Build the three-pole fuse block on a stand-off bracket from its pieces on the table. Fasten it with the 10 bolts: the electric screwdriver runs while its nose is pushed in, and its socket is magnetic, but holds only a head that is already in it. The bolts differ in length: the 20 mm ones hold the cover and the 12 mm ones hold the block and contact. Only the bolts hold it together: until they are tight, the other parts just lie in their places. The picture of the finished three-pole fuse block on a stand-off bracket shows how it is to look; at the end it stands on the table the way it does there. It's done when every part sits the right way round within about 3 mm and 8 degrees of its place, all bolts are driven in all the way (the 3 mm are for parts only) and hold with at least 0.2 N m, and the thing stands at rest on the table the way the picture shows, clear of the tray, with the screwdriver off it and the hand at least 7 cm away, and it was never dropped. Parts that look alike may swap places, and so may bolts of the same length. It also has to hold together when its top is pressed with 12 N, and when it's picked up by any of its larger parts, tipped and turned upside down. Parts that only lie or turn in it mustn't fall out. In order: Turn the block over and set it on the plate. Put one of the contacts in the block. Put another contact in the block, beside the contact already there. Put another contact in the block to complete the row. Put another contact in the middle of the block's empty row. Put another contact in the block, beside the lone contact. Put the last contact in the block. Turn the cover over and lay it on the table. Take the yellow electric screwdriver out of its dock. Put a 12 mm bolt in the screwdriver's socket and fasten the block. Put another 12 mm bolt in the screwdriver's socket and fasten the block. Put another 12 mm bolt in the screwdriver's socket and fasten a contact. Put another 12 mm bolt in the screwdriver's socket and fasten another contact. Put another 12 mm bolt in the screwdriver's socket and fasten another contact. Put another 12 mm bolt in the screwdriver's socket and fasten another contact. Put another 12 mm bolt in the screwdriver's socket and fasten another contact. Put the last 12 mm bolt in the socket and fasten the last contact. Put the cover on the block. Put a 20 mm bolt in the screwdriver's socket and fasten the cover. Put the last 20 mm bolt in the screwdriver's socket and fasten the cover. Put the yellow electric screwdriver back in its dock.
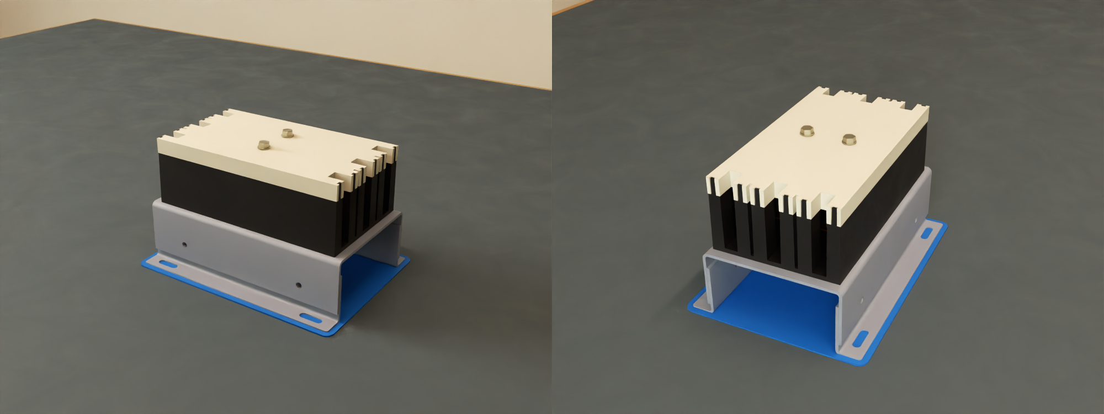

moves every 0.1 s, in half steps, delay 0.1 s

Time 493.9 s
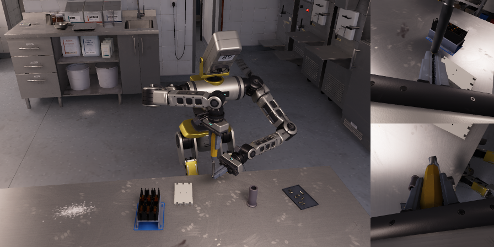C529 R530702559500600500435500576028e463657586 L529742559422523442440499580003e628728636

R500502500500458500500
R500500500500460500500
R500500500500460500500
R502502500498460500500
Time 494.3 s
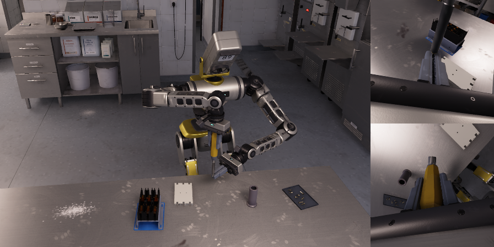C529 R530702559500600500416500554028e463659586 L529742559422523442440499580003e628728636

R502502500498460500500
R500502500500460500500
R500502500500460500500
R500502500500464500500
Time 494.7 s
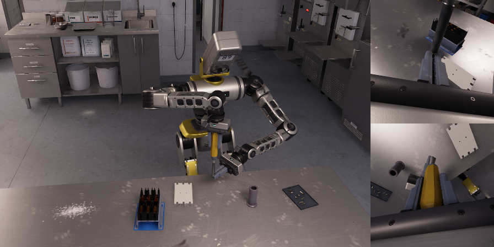C529 R530702559500600500404500527028e463660585 L529742559422523442440499580003e628728636

R500502500500488500500
R500502500498520500500
R500502500498536500500e499490506
R500502500500540500500
